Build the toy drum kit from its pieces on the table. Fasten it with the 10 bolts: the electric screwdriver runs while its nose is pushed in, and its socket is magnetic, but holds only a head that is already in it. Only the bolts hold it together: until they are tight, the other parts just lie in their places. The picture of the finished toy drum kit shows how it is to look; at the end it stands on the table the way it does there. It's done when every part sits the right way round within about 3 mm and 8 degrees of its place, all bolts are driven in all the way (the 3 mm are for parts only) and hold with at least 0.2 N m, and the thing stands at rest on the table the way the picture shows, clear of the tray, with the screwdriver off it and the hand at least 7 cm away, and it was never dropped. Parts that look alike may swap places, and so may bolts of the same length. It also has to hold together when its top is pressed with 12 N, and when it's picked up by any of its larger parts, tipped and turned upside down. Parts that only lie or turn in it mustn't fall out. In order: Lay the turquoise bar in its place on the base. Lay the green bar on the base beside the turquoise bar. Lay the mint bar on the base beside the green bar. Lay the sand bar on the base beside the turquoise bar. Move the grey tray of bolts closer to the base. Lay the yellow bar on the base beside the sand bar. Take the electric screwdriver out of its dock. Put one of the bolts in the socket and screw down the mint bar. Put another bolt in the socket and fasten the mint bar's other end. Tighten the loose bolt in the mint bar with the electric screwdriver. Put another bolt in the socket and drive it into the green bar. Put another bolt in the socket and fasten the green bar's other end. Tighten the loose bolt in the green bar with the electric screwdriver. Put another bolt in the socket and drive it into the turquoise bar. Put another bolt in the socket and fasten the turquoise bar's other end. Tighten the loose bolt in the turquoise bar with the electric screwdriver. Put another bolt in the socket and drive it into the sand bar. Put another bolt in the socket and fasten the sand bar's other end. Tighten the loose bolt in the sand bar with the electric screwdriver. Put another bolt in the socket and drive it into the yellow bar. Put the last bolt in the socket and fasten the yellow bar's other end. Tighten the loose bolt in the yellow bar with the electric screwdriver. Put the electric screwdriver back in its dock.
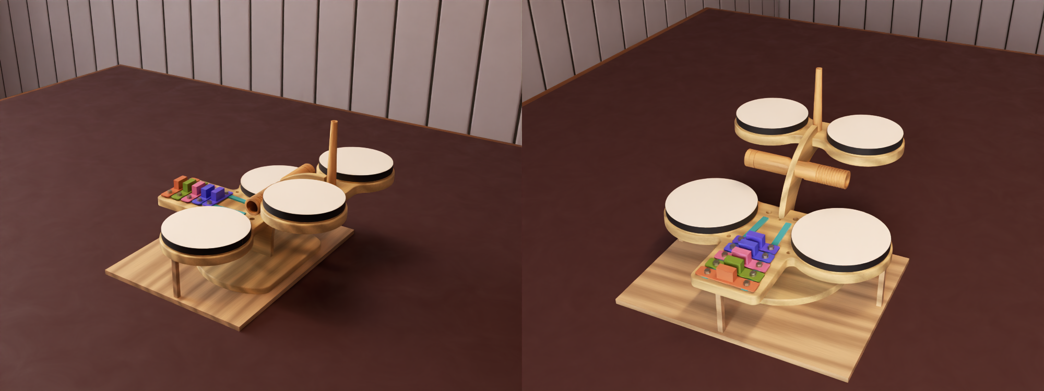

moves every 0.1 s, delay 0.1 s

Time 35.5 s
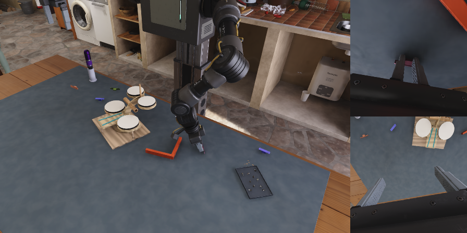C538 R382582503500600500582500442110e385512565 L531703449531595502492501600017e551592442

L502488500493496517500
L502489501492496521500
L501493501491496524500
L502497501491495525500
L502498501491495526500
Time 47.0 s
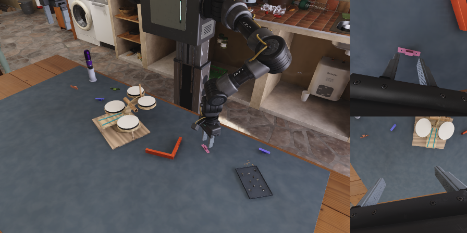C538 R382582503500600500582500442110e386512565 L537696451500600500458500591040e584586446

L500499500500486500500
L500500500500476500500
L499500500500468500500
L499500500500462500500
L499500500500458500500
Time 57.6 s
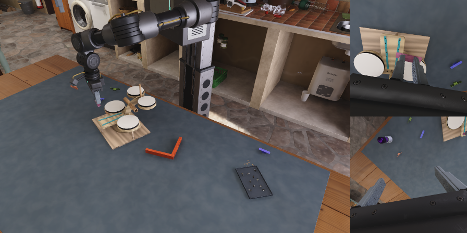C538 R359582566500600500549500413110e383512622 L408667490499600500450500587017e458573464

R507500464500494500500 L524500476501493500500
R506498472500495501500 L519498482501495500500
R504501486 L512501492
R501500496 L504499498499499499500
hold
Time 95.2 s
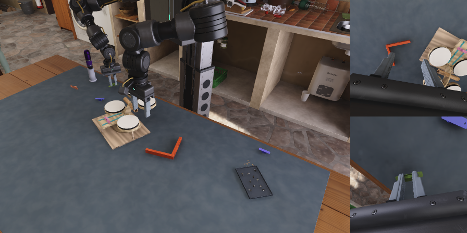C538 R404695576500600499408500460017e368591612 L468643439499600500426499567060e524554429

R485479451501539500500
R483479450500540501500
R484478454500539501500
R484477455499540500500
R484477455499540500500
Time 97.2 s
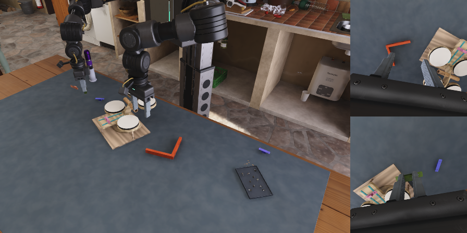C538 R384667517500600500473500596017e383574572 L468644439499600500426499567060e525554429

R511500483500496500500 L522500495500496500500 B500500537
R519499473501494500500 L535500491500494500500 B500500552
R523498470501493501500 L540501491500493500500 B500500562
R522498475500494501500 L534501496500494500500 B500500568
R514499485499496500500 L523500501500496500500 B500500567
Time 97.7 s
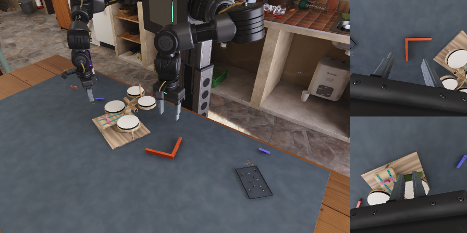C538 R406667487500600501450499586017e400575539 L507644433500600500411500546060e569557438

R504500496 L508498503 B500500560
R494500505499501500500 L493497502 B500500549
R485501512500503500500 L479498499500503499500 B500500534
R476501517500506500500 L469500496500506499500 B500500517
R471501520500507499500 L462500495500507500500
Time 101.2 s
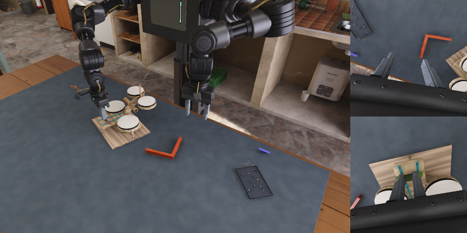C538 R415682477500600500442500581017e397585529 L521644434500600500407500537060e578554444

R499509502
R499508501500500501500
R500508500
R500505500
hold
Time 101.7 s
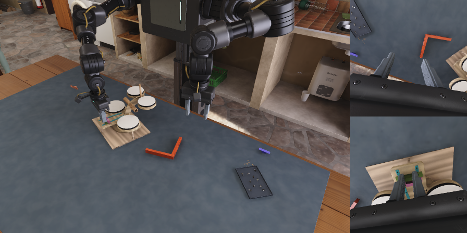C538 R414686478499600500442500581017e399587529 L521644434500600500407500537060e578554444

R500501500
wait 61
R500501500500500500515
R500501500500500500507
hold
hold
hold
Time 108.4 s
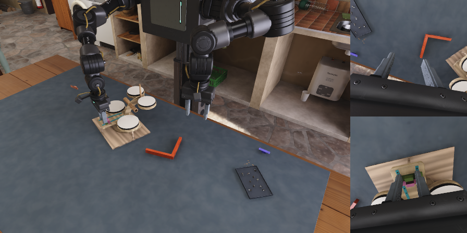C538 R414686478499600500442500581024e399588529 L521644434500600500407500537060e578554444

R500493501
R499483502500500500503
R494477509499499500500
R487477520499498500507
R478480533499496500500
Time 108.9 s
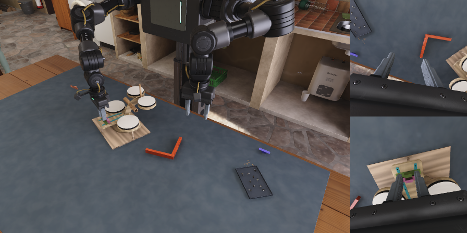C538 R414681479499600499441500581027e395584530 L521644434499600500407499537060e578554444

R471483542499495501504
R467487548498495501500e454484541
R467491550498495501504
R467494550498495501500
R467496549499494501504
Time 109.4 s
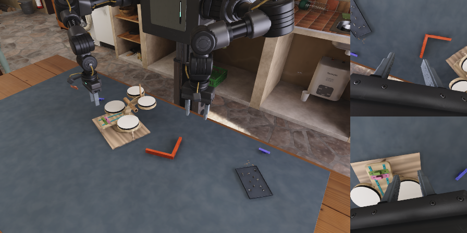C538 R398673502497600495435502576039e370575554 L521644434500600500407500537060e578554444

R467498549499494501500
R467500550499495502504
R467501551498495502500
R467501550498495501504e479495557
R467501550498495501500
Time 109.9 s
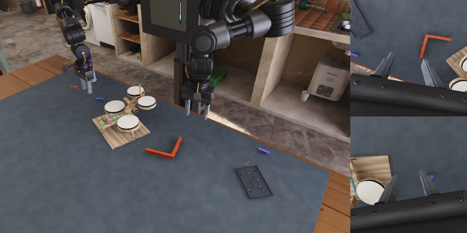C538 R383672524495600492428502570047e358574575 L521644434500600500407499537060e578554444

R468501551499495502505
R468501551499495502500
R468501549499495502504
R467504548498494502500
R468507547498494502504
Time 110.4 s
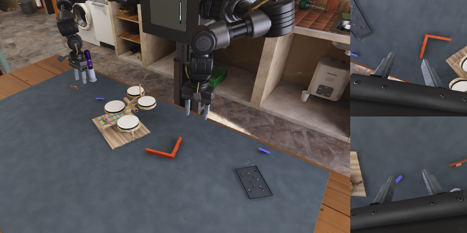C538 R365673552493599489422502562060e352573613 L521644434500600500407500537060e578554444

R469512547498495502500e506502555
R470516545498495502504 Le499499500
R470521544498495502500
R470523543499495502500
R474526539499496502500
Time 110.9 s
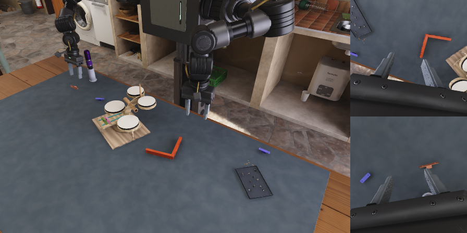C538 R351679572491598485416501555068e355574633 L521643434499600500407499537060e578554444

R480525528499497502500e508512520
R489523517499498501500
R496521507500499501505
R499514501
R501506499500500500500
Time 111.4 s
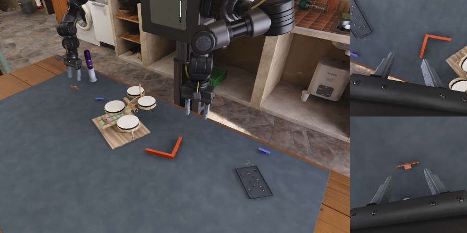C538 R343692585490598484414500550073e357580640 L521644434500600500407500537060e577554444

R500501500500500500497
hold
hold
hold
hold
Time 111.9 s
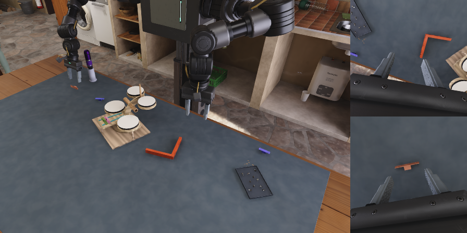C538 R343693585490598484414500550070e357580640 L521644434500600500407500537060e577554444

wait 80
R500500500500500500495
R501505500
R501513499499501500500
R501519498499502500495
R500520497
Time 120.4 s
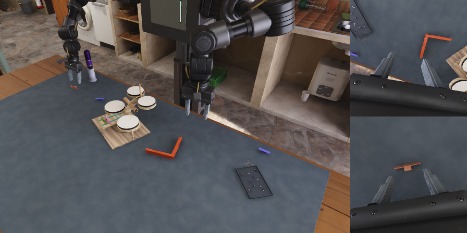C538 R343696585490598483414500551060e357581639 L521644434500600500407500537060e577554444

R499517497500501500495
R498514497
R498508497500500500495
hold
R500500500500500500495
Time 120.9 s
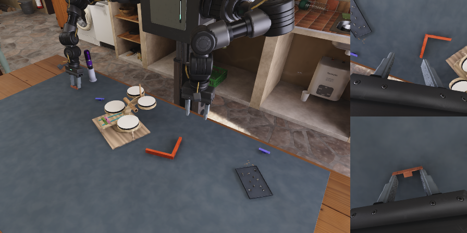C538 R342703583490598483415500552050e356586633 L521644434500600500407500537060e577554444

hold
R500500500500500500495
hold
R500500500500500500495
hold
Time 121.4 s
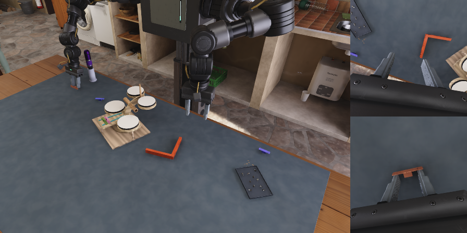C538 R342703583490598483415500552035e356586633 L521644434500600500407500537060e577554444

R500500500500500500495
hold
R500500500500500500495
hold
R500499500500500500495
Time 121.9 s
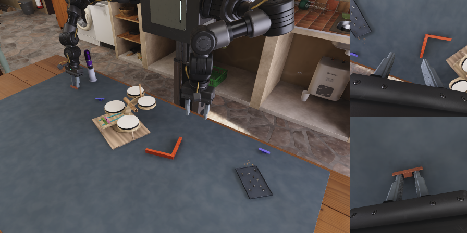C538 R342703583490598483415500552025e356586633 L521644434500600500407500537060e577554444

hold
R500500500500500500495
hold
R500500500500500500495
hold
R500500500500500500495
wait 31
R500499500
R500491500
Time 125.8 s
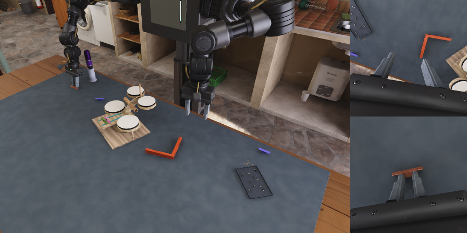C538 R342703583490598483415500552017e356586633 L521644434500600500407500537060e577554444

R501482499500501499500
R505480494499508493500
R510484487498516485500
R514490480498524477500
R516494474498530472500
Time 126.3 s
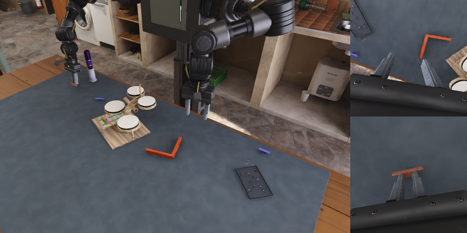C538 R345696580501598482424512564017e356583635 L521643434499600500407500537060e577554444

R517498473501532469500e495508474
R517500474504531468500
R517501476507531468500
R516501477509530468500
R514503479512528467500
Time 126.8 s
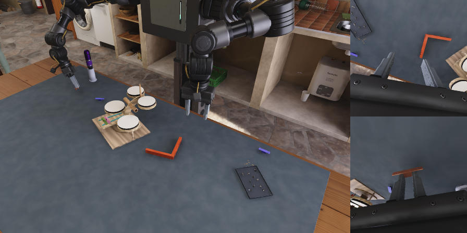C538 R354695566544586475490532594017e354590619 L521644434500600500407500537060e578554444

R513503479514526467500
R512504481515522470500
R510504483514518474500
R507505488510512482500
R504506493506507490500
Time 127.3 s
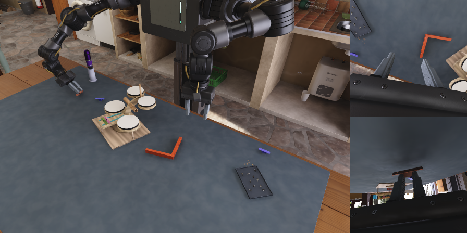C538 R359698557571564472534504594017e360606594 L521644434500600500407500537060e578554444

R502508498503503495500
R502509500501501498515
R501507500500500500513
hold
hold
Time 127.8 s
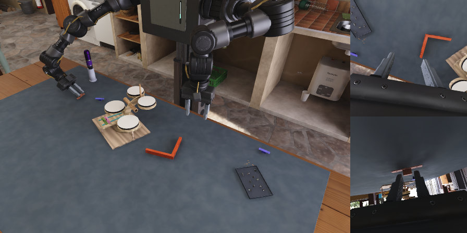C538 R360701557573562472536500593030e363611590 L521644434500600500407500537060e577554444

hold
hold
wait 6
R500499500
R500497500501501503500
R500494499503501507500
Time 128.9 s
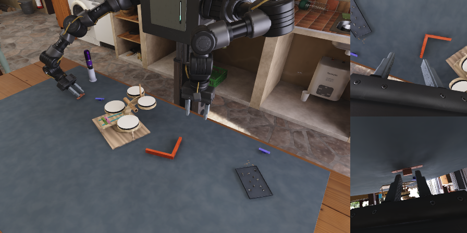C538 R360701557572563472537500593030e362610591 L521644434500600500407500537060e577554444

R500492500505500513500
R500492501507499517503
R498493501508499520500
R498495500509500522503
R498497500509500523500e494481523
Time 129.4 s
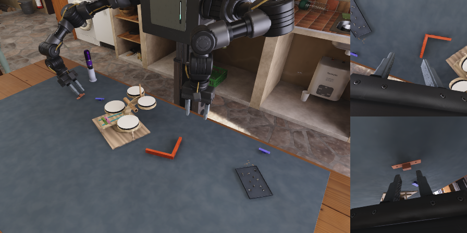C538 R359697557550584481537500593035e356599609 L521643434500600500407500537060e577554444

R499498500509500523500
R499499500508500523500
R500499500508500522504
R500499501508500520500
R500499500507500518500
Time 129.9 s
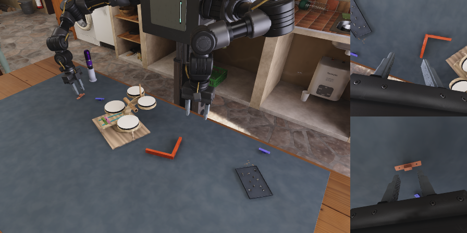C538 R359697557515599494537500593039e355594612 L521644434500600500407500537060e577554444

R500500500506500514500
R500500499504500510500
hold
R500500501501500502504
R500500501
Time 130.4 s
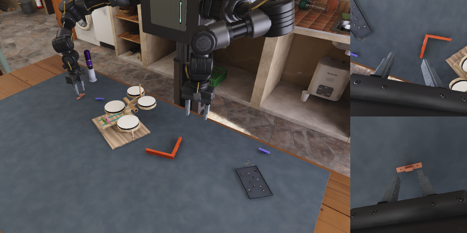C538 R359696557499600500537500593039e355594608 L521644434500600500407500537060e577554444

hold
R500500500500500499497
hold
R500500500
hold
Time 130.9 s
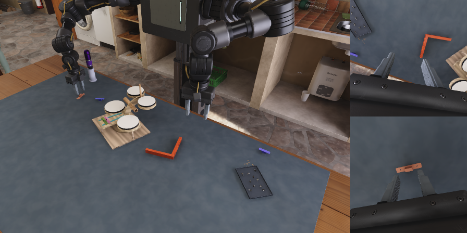C538 R359696557500600500537500593040e355594608 L521644434500600500407500537060e577554444

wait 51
R500500500500500500495
R498504502
R494511504
R494516505500499501504
R496517503
R498512501
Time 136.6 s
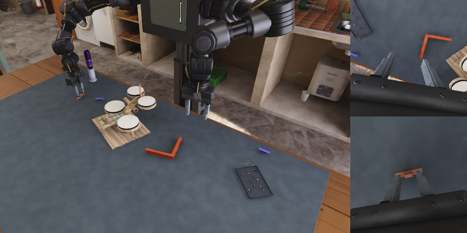C538 R357702558499600500536500593033e355597608 L521644434500600500407500537060e577554444

R500506500
R500501500
R500500500500500500495
hold
R500500500500500500495
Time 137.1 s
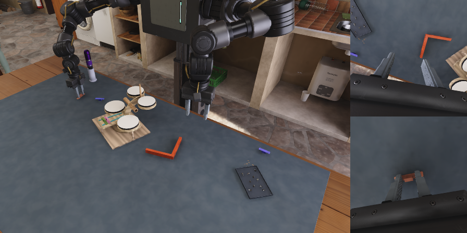C538 R357703558499600500536500593028e356598608 L521644434500600500407500537060e577554444

hold
R500499500500500500495
hold
R500500500500500500495
hold
